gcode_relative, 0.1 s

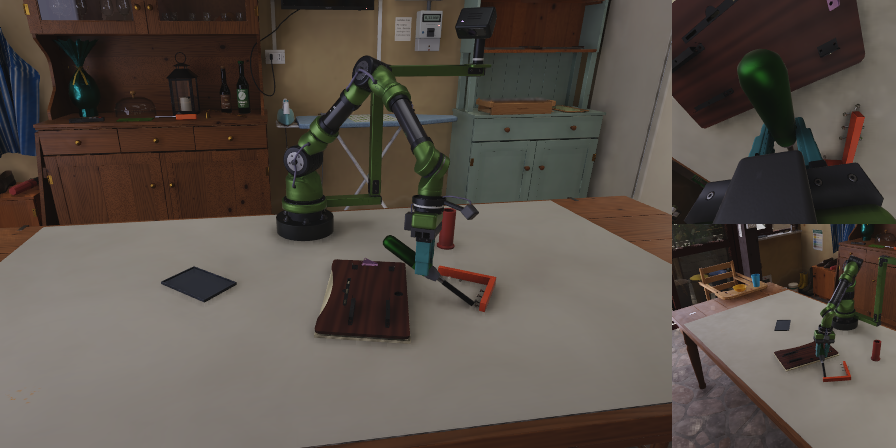R 418 222 69, 14 -5 -99, -85 50 -14, 32. Camera 1257 -93 507, -92 14 -36, 15 99 0

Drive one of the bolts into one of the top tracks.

G91 G1 X-0.1 Y0.1 Z1.0 A-0.6 B-0.4 C0.5 S22.5
